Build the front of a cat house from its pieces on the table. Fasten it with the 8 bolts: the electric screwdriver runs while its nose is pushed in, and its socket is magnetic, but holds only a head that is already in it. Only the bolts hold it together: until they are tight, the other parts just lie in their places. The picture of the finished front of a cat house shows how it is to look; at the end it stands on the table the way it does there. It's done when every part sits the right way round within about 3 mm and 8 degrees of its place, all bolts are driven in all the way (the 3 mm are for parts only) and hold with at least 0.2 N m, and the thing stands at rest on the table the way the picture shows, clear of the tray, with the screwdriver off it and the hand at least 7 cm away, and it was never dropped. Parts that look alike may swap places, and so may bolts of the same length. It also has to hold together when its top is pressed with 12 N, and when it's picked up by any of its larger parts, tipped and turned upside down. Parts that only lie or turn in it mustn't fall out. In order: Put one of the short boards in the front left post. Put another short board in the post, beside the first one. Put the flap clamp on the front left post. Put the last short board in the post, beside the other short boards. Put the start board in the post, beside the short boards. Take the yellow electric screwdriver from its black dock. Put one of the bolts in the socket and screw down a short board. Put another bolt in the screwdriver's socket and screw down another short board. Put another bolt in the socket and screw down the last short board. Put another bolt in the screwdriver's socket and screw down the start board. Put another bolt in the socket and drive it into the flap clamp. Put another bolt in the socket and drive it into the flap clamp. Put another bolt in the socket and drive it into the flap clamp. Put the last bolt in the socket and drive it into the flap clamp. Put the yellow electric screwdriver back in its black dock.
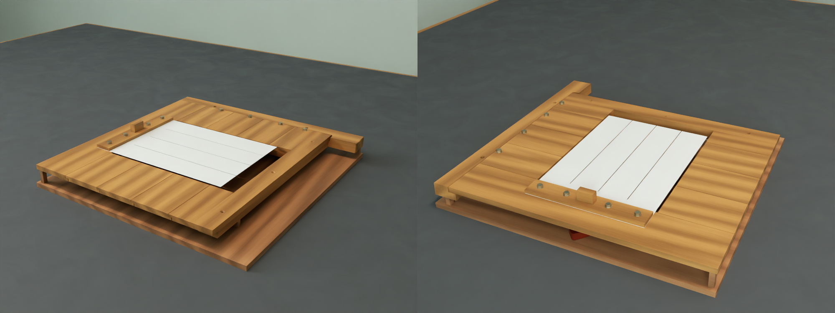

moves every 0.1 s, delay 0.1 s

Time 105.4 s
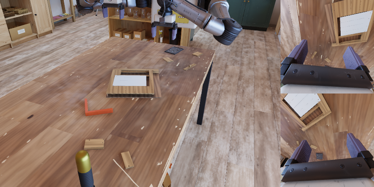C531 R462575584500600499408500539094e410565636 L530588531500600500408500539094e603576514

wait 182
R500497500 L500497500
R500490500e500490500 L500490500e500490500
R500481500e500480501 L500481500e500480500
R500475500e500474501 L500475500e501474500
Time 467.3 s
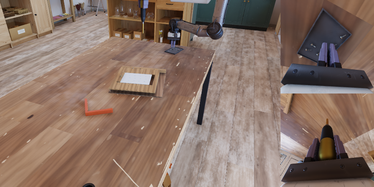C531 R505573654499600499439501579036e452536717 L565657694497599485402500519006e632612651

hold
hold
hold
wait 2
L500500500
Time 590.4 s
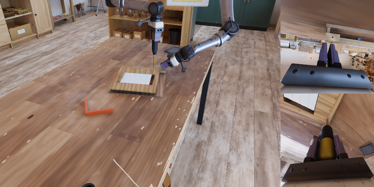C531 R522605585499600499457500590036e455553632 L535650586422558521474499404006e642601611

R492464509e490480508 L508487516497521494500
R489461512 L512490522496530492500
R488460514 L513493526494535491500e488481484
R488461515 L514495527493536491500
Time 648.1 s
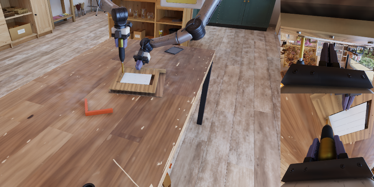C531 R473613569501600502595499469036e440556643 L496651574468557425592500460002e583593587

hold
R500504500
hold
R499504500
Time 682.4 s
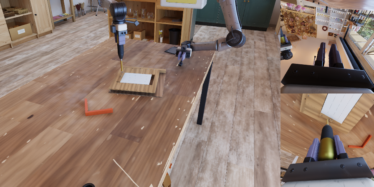C531 R472607562502600501548500412036e443554639 L565638589462505407593500462013e649609593

R498505500
R498502499
R497501498
R498501498
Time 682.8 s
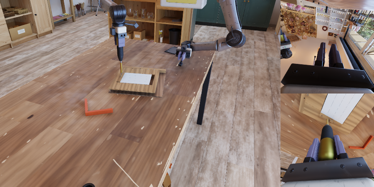C531 R471609562502600501548500412036e443555639 L565638589462505407593500462013e649609593

R503500499
R505499501
R502499504
R497499505
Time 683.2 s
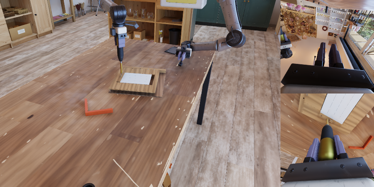C531 R472609562502600501548500412036e443556639 L565638589462505407593500462013e649609593

R495500500
R497500495
R503500496
R505500500
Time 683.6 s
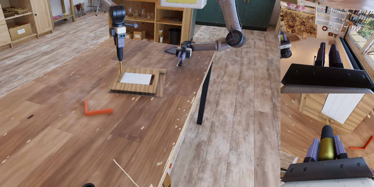C531 R471609562503600502548500412036e443556638 L565638589462505407593500462013e649609593

R501500504
R497499503
R496499498
R498499495
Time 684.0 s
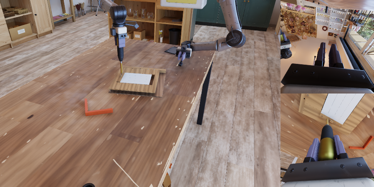C531 R471610563502600500548499412036e443556639 L565638589462505407593500462013e649609593

R503499498
R504498502
R500498504
R496499503
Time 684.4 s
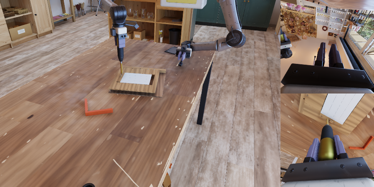C531 R472610563502600500548500412036e443556639 L565638589462505407593500462013e649609593

R498500500
R500499498
R501499498
hold
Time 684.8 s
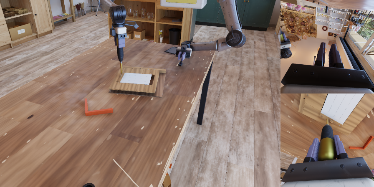C531 R471610562502600500548499412036e443556639 L565638589462505407593500462013e649609593

hold
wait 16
L499499500500500500497
R500499500 L493499499501500500509
R500500500 L484498497503500499500
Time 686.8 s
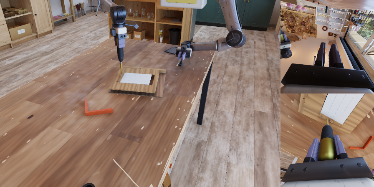C531 R471610562502600500548499412036e443556639 L565638589462505407593500462013e648609593

R499502499 L471496493506500497500
R499503499 L461494491508500496497
R499503499 L454496491510500496500
R499503499 L452499491511501496497
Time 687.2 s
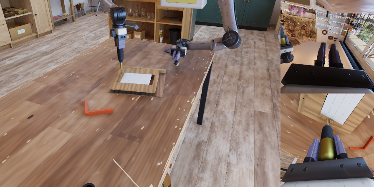C531 R471611562502600501548499412036e443557639 L551636586463516408593499463012e636611592

R500504500 L453501490511501496500e461500496
R500504501 L453503489510500496504
L452506489510500496500
R499503501 L452508490511501496500
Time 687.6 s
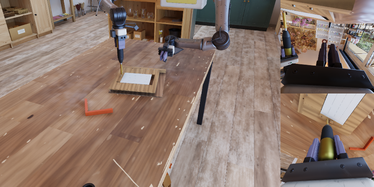C531 R471612562503600501548500412036e443557639 L530637580464532412593500462008e618611591

R500504501 L454510491511501495500
L455512491510501495500
L456513492510501496500
L459514494509501497500
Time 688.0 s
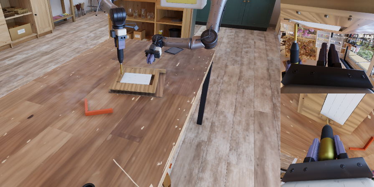C531 R471612562503600501548500412036e443557639 L509642576466548419592499461007e600609594

R500504500 L468516496507500497500
R500504501 L479516497505500498500
L490513498
L497510500
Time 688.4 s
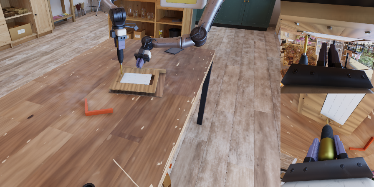C531 R471612562503600501548499412036e443557639 L496649574468556424592500461007e590607599

hold
hold
hold
R500504500
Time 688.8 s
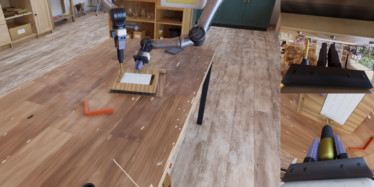C531 R471612562503600501548499412036e443557639 L496651574468556424592500461007e589607599

hold
R500504501
hold
hold
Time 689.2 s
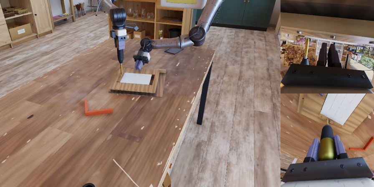C531 R471613562503600501548500412036e443557639 L496651574468556424592500461007e589607599

hold
R499504500
hold
hold
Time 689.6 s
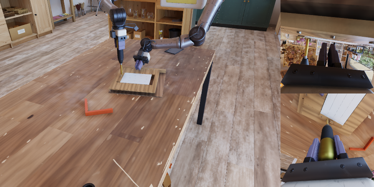C531 R471613562503600501548500412036e443558639 L496651574468556424592500461007e590607599

R500504500
hold
hold
hold
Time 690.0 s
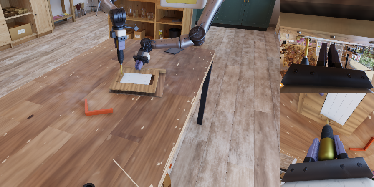C531 R471613562503600501548500412036e444558638 L496651574468556424592500461007e590607599

hold
R500504500
R501504501
hold
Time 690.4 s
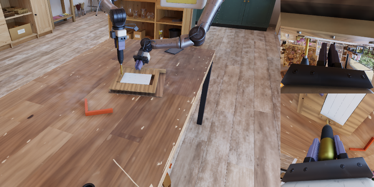C531 R471613562503600501548500412036e444558638 L496651574468556424592500461007e590607599

R500504501
hold
R500504501
R500505501
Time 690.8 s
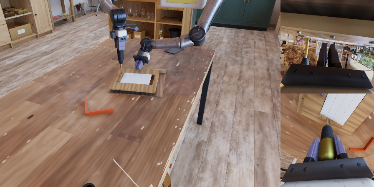C531 R471613562502600501549500413036e444558639 L496651574468556424592500461007e590607599

hold
hold
hold
hold
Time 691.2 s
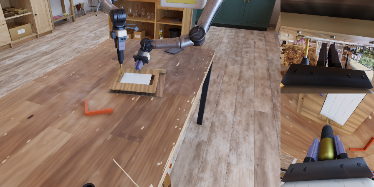C531 R471614562502600501548500412036e444558639 L496651574468556424592500461007e590607599

hold
hold
R499505500
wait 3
R500505501
hold
hold
